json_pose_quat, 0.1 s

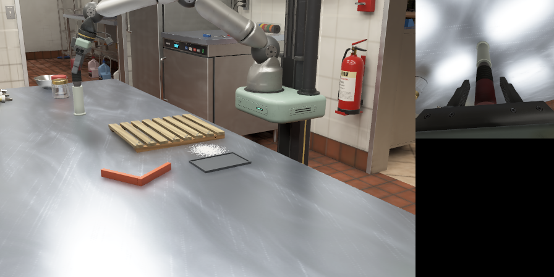R 736 -260 180, 32 -14 -94, 41 91 1, 60. Base. Camera 1147 1540 455, -46 -84 -30, -88 48 0
{"arm": {"position": [0.736, -0.260, 0.180], "rotation": [0.176, 0.206, 0.962, -0.033], "gripper": 0.060}, "base": [0.000, 0.000, 0.000]}

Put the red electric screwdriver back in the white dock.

{"arm": {"position": [0.737, -0.260, 0.219]}}
